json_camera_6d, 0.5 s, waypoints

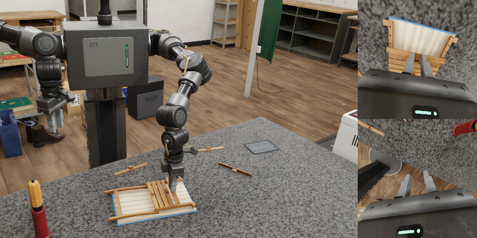R -428 27 1155, -6 89 45, -28 41 -87, 32. L -24 251 1234, -5 90 44, 29 44 -85, 17. Base. Camera 829, 5 -90 -44
{"right": {"position": [-0.428, 0.027, 1.155], "rotation": [0.958, 0.174, -0.228, -0.281, 0.414, -0.866], "gripper": 0.032}, "left": {"position": [-0.024, 0.251, 1.234], "rotation": [0.956, -0.081, 0.281, 0.287, 0.439, -0.851], "gripper": 0.017}, "base": [0.000, 0.000, 0.000]}

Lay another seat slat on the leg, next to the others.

{"right": {"position": [-0.428, 0.026, 1.155], "rotation": [0.958, 0.174, -0.228, -0.281, 0.414, -0.866], "gripper": 0.032}, "left": {"position": [-0.025, 0.260, 1.239], "rotation": [0.957, -0.080, 0.279, 0.286, 0.436, -0.853], "gripper": 0.000}, "base": [0.000, 0.000, 0.000]}
